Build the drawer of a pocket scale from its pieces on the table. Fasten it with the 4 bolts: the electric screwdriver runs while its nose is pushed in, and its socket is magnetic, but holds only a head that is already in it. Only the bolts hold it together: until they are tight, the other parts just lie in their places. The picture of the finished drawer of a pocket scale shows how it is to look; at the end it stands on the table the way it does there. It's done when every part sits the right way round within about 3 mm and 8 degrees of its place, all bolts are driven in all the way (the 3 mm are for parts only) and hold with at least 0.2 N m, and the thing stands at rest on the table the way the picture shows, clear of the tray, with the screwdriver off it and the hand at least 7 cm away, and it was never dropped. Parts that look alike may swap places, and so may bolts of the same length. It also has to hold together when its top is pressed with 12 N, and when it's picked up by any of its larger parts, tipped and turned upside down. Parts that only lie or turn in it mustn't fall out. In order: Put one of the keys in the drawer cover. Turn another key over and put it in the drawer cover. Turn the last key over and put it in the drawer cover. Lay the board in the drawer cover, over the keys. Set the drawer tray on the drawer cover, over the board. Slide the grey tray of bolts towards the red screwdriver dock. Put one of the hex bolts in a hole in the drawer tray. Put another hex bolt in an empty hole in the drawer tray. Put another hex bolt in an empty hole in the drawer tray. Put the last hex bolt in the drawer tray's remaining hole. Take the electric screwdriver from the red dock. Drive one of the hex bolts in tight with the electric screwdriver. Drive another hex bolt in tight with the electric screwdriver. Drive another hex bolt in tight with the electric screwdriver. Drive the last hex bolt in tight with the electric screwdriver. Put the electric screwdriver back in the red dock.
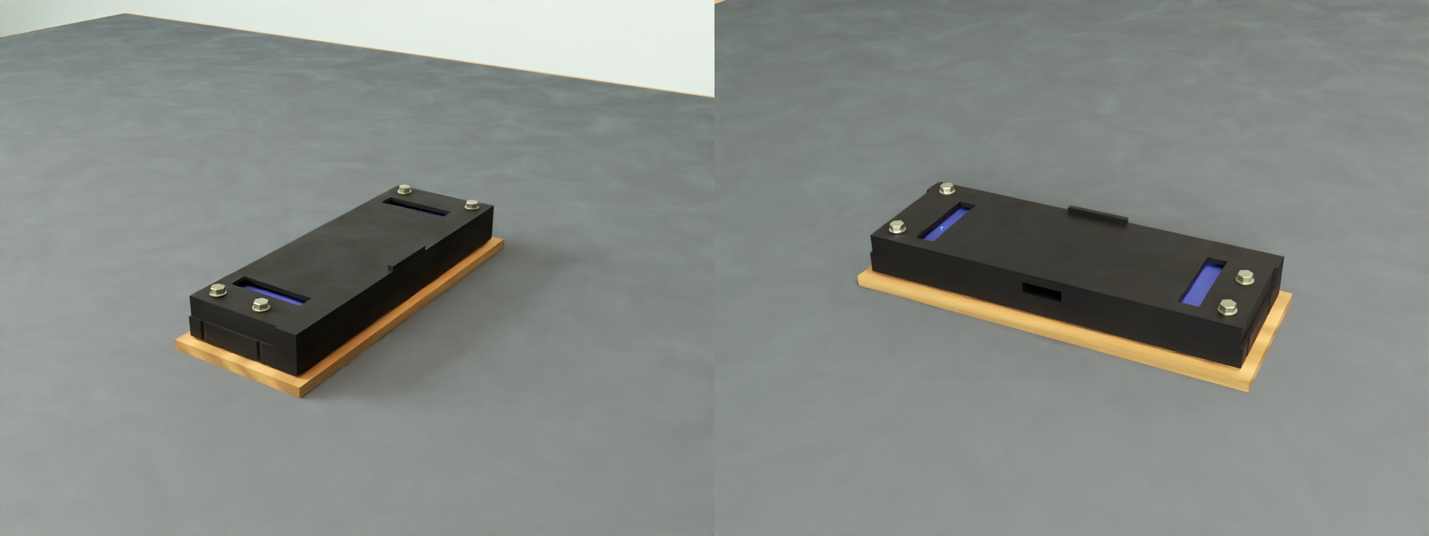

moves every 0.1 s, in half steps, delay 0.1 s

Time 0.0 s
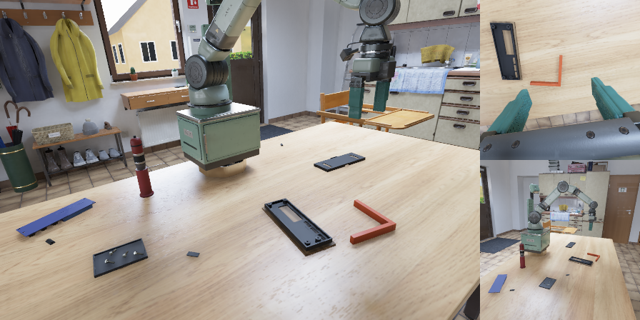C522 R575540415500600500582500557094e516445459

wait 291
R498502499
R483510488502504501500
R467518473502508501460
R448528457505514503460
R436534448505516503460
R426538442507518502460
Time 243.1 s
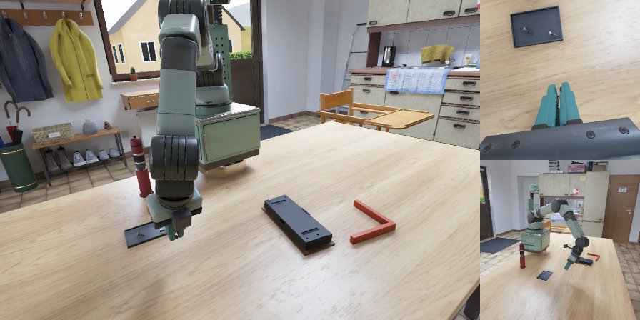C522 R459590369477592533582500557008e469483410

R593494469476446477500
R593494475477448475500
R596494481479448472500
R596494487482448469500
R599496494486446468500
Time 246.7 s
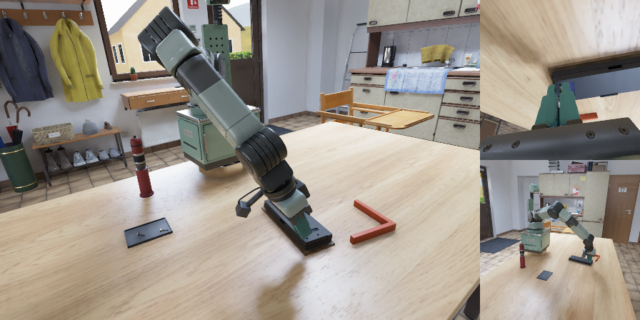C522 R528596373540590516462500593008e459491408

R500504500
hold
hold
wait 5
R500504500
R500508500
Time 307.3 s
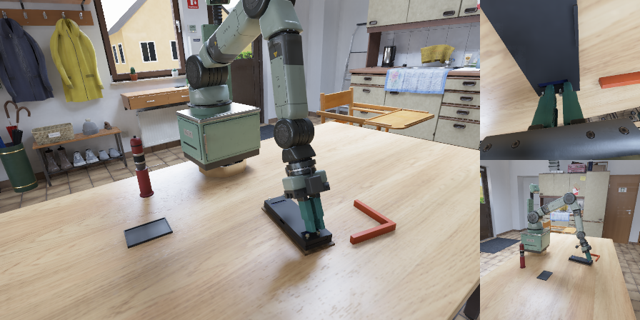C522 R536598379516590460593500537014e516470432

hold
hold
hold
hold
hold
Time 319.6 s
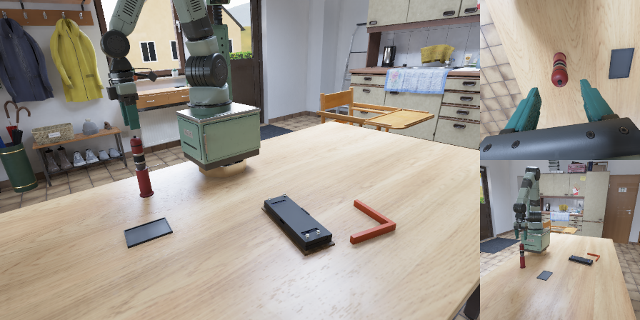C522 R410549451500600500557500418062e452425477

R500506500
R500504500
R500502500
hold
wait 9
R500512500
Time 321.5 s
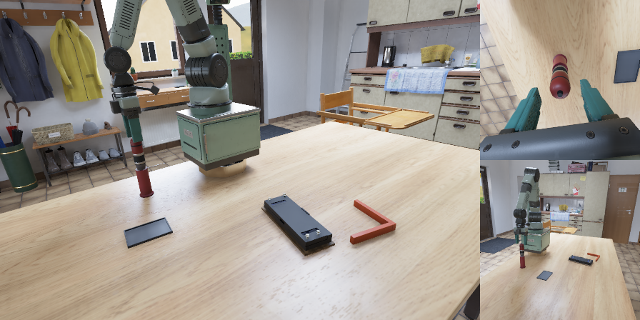C522 R410560451500600500557500418062e446428468

R500560500
R500548500
R500532500
R500522500
R500516500
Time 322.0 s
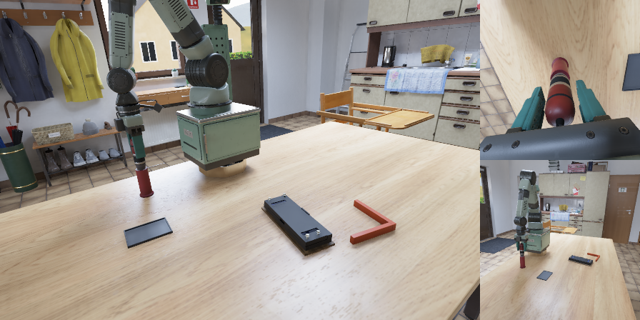C522 R410572451500600500557500418050e433435461

R500512500
R500506500
R500504500
hold
hold
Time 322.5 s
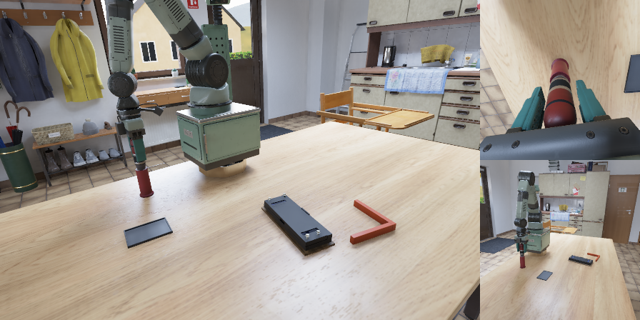C522 R410575451500600500557500418050e430437460

R500500500500500500460
R500500500500500500460
R500500500500500500460
R500500500500500500460
R500500500500500500465
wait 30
R500496500
R500476498
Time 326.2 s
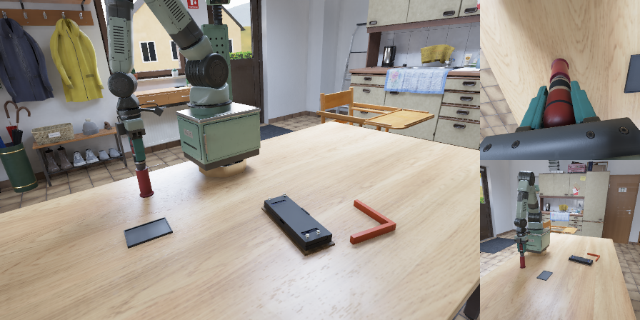C522 R410575451500600500557500418034e430437460

R500450498
R500424500
R498412500
R500406498
R503410495
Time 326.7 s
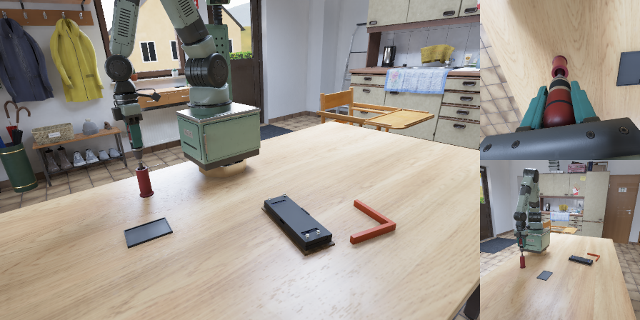C522 R410561451500600500557500418034e444429466

R515424484
R527446467
R545478448
R558502433
R567512428
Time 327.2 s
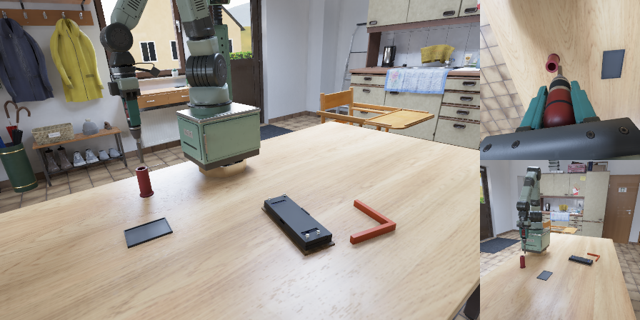C522 R416545444500600500557500418034e456424478

R573512427498502500500
R576512430
R581514435500502500500
R583514443500504498500e517508469
R586512446500506498500
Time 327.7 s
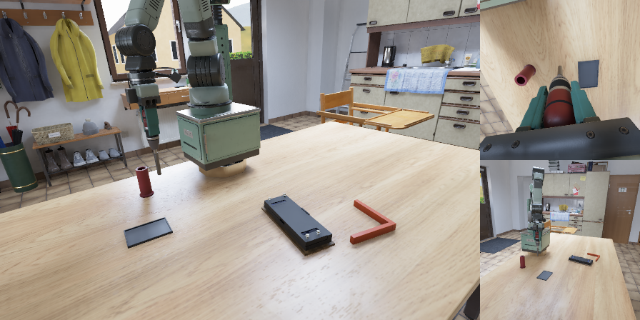C522 R435548427499600500556501417034e461425470

R592512453500506500500
R591512461500506500500
R595514467498508499500
R600512472498508499500
R602512479500508500500
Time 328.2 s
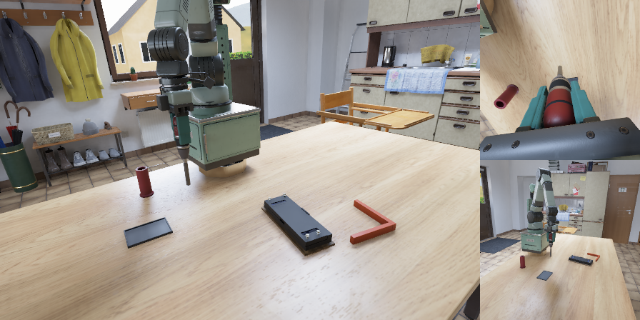C522 R459552416500600500551500414034e469428463

R601512486500508500500
R599512494500508500500
R601512500500508498500
R600512505500508498500
R599512509500508500500
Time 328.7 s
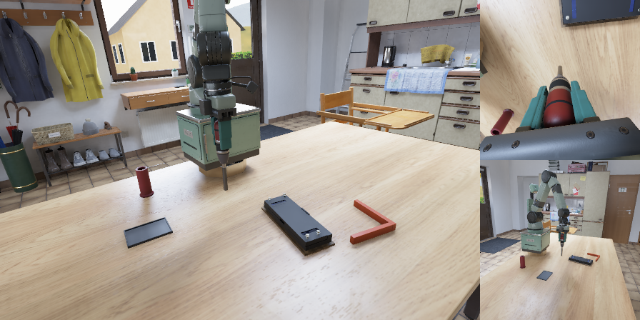C522 R485556414500600500545500411034e481430460

R591510509500508500500
R582510509500508500500
R567508506500506498500
R547510505
R525512502500502500500
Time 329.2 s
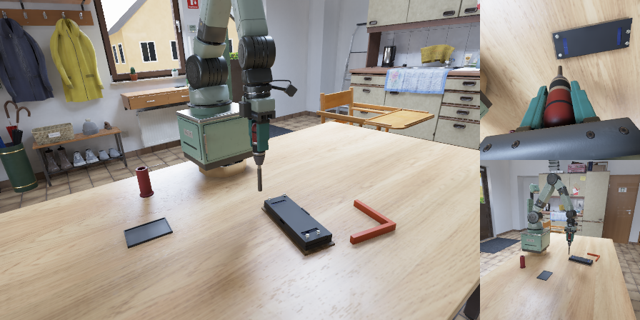C522 R508559416500600500538500408034e493433460

R513512501
R504510499
R502508500
hold
R500502500
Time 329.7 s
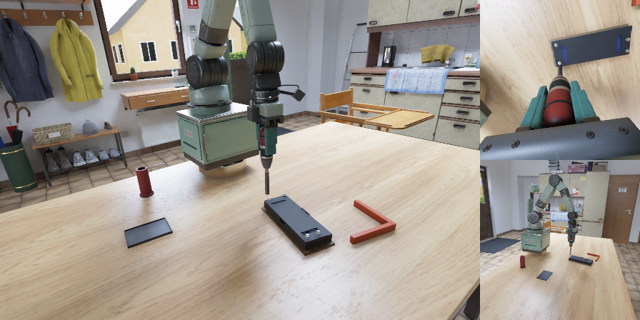C522 R512562417500600500538500407034e497435458

hold
hold
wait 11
R500500500
R502504501500500498500
R504506501
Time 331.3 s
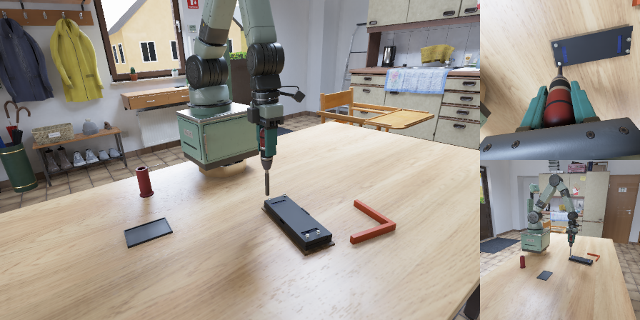C522 R512563417500600500538500407034e497435458

R505506503
R505506503
hold
R502502500501500498500
R502502500
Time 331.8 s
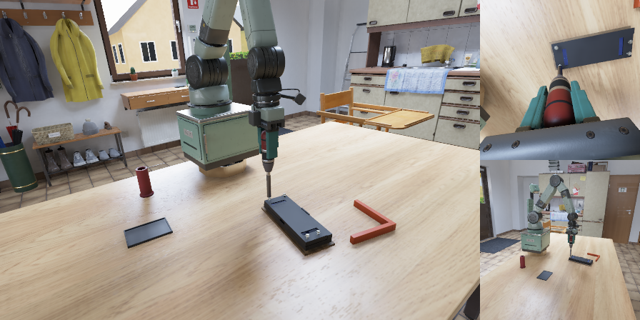C522 R513565417501600500538500407034e498436457

R500500500500500500500
hold
R500498500
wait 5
R500500500
R500502500
R500504500
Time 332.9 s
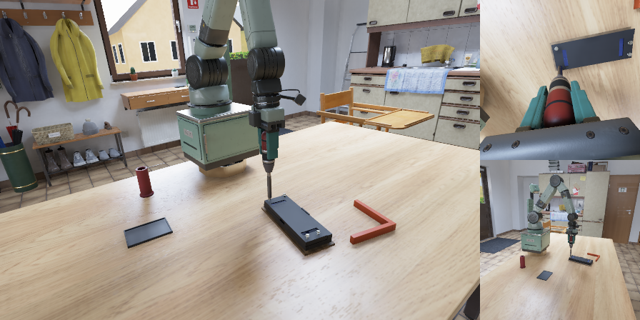C522 R513565417501600500538500407034e497436456

R500506500
R500508500
R500498500
hold
hold
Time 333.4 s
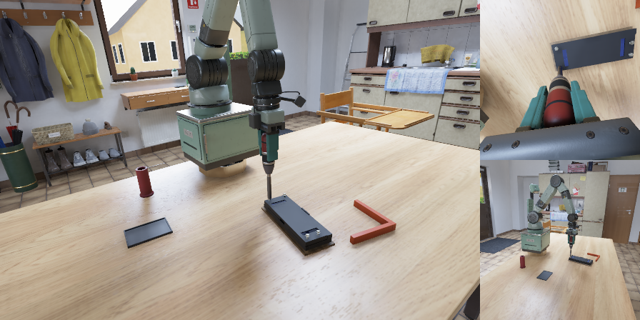C522 R513566417501600500538500407034e498437455

hold
hold
hold
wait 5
R500502500
R500506500
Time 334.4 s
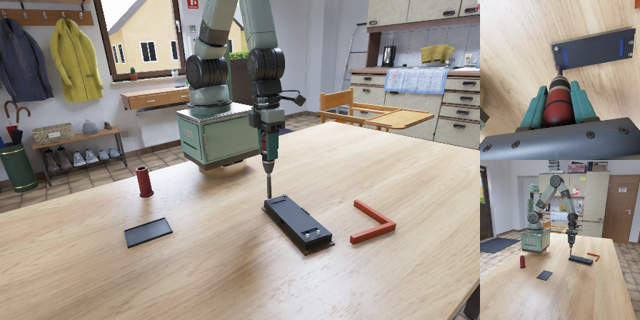C522 R513566417501600500538500407034e498437456

hold
R500506500
R500506502
hold
R500506502
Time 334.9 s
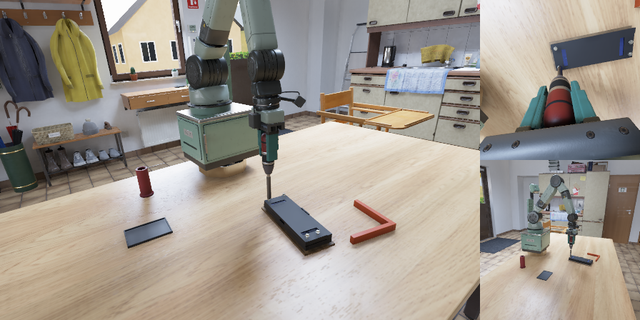C522 R513567417501600499538499407034e498437455

R499508502
hold
hold
R498506500
R500506502
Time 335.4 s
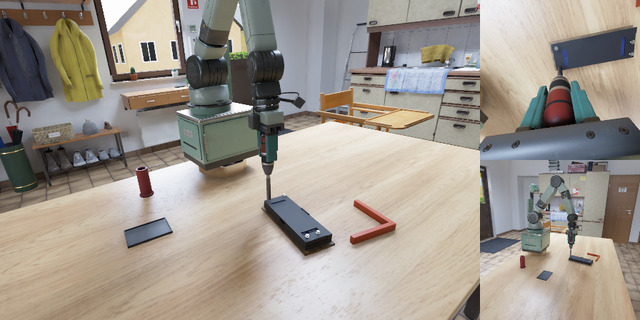C522 R512567417501600500538500407034e498437455

hold
hold
hold
hold
hold
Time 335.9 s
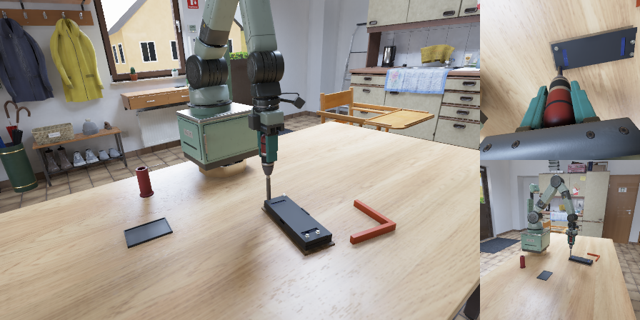C522 R512567417501600500538500407034e498437455

R500504500
R500506500
hold
R500506502
R500508502
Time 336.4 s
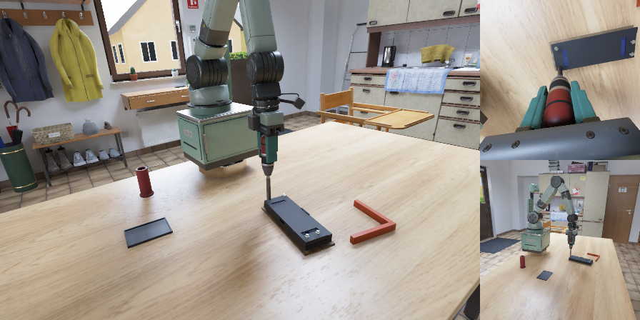C522 R512568417501600500538500407034e498438454

hold
hold
hold
hold
hold
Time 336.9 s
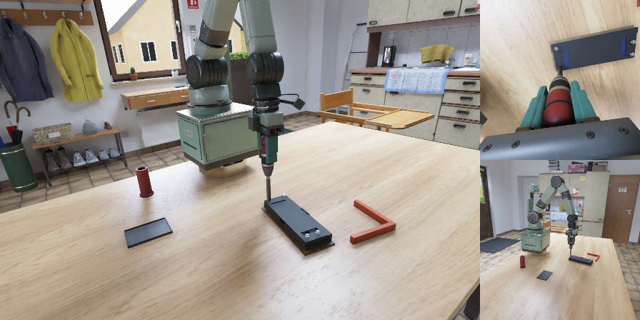C522 R512568417501600500538500407034e498438454

hold
Re520506505
R500506502
R500510502
R500512502
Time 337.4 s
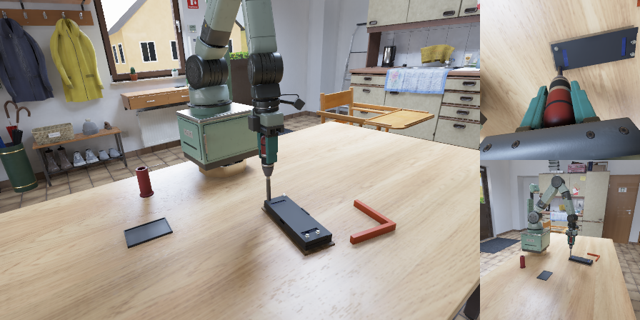C522 R512568417501600500538500407034e501438455

R500512502
R500512502
R499514502
hold
hold
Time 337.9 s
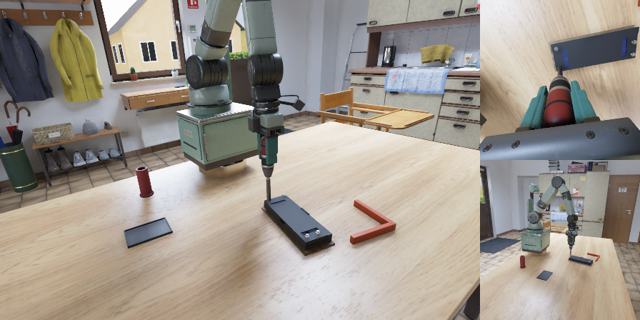C522 R512569417501600500538500407034e501439455

R501514504
hold
R500516502
hold
hold
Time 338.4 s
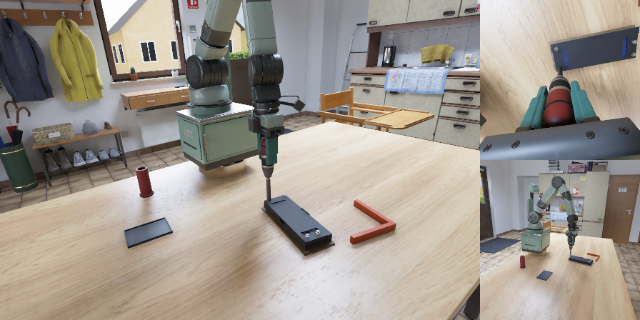C522 R512569417501600500538500407034e501439455

hold
hold
hold
hold
hold
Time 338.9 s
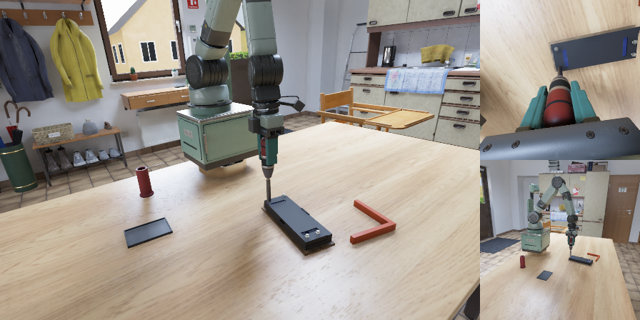C522 R512569417501600500538500407034e501439454

R499516504
hold
hold
R500514502
hold
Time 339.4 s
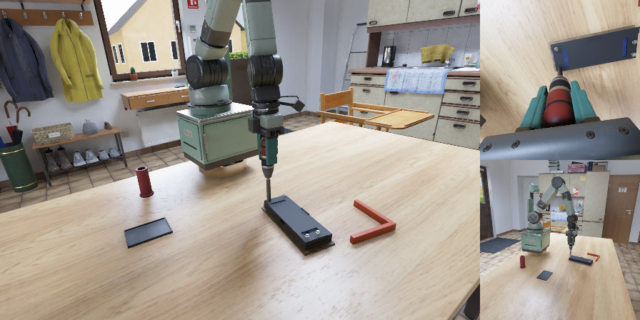C522 R512569417501600500538499407034e501439454

hold
R499516504
hold
hold
hold
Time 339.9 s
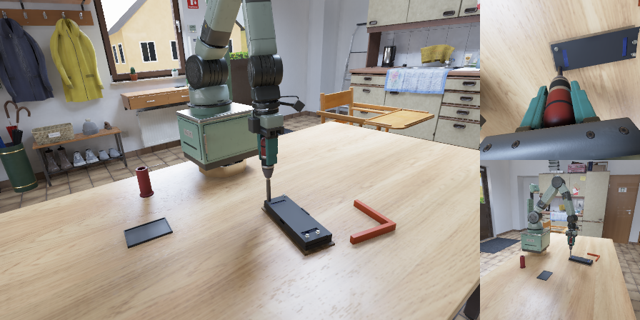C522 R512569417501600500538499407034e501439454

R500514502
hold
R500516502
hold
hold
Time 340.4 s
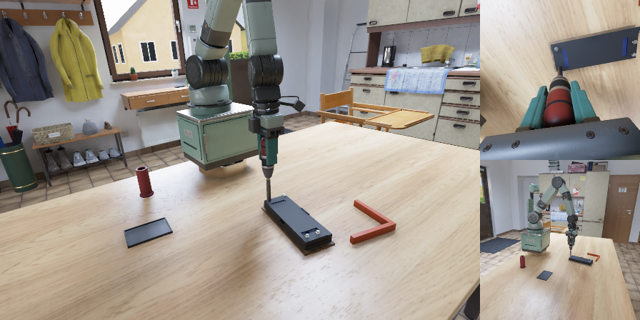C522 R512569417501600500537500407034e501439454

hold
R499514504
hold
hold
hold
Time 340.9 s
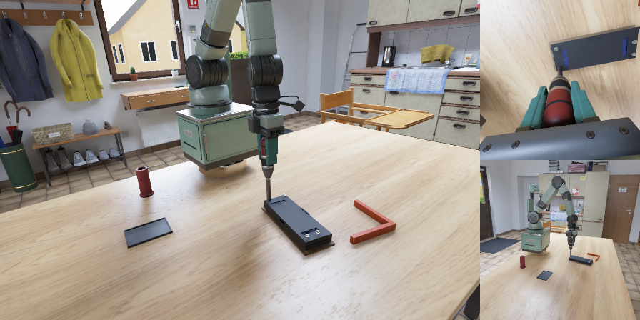C522 R512569417501600500538499407034e501439455

hold
Re527512500
hold
hold
hold
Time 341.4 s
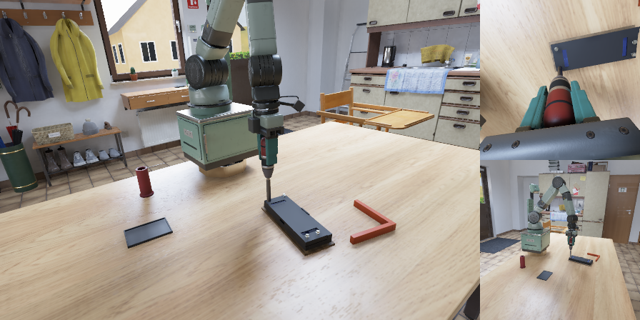C522 R512569417501600500538499407034e504439456

hold
hold
hold
hold
hold
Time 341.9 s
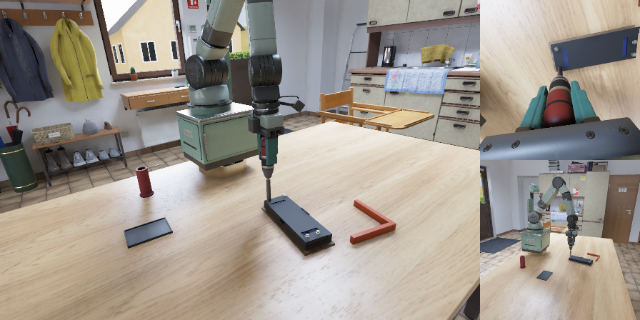C522 R512569417501600500538499407034e504439456

hold
hold
hold
hold
hold
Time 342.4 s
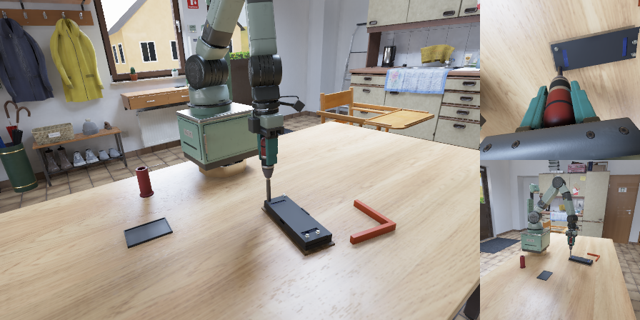C522 R512569417501600500538499407034e504439456

hold
hold
hold
hold
hold
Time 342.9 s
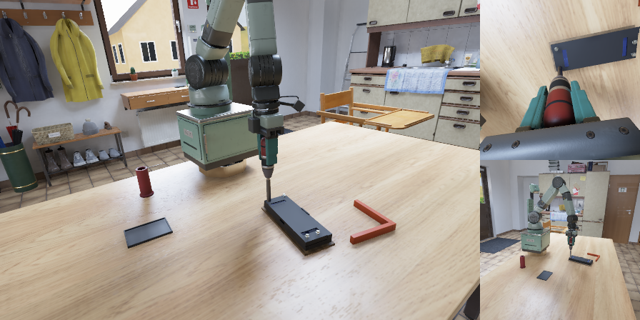C522 R512569417501600500538499407034e504439456

hold
hold
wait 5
R500514500502500500500
R505510488511500503500
R510506475523500509500
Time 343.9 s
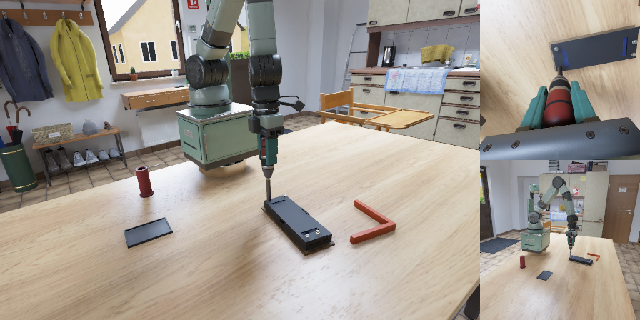C522 R512569417501600500537500407034e504439456

R515504468530500511500
R516504463531500511500
R515508461533500510500
R516514463533500510500
R516518463534500512500
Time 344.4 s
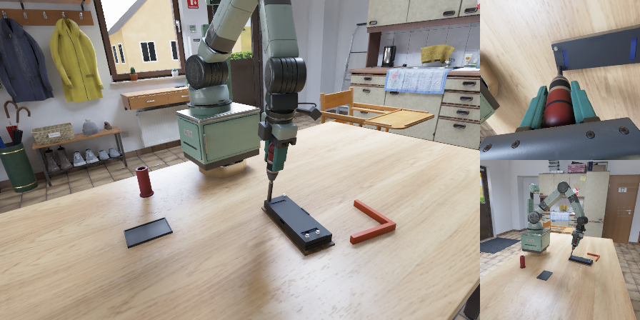C522 R516569409491596526536528411034e512451446

R516518463532500513500
R514516466529500509500
R513508468525500508500
R513488470
R514472472498500499500
